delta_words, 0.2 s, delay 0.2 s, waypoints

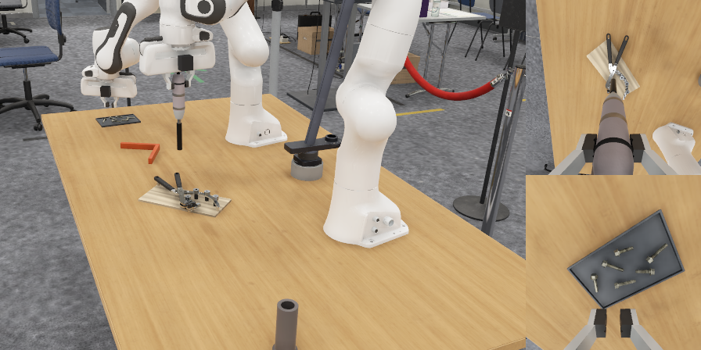R -544 687 2151, 0 100 5, 100 0 -7, 13. L -204 424 1521, 0 100 0, 83 0 56, 33. Camera 1522, 1 41 91, 100 -4 0

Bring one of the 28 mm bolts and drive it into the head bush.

R left 27 down 33 near 6 tipaway 3 ccw 2 L up 2 ccw 1 close 33
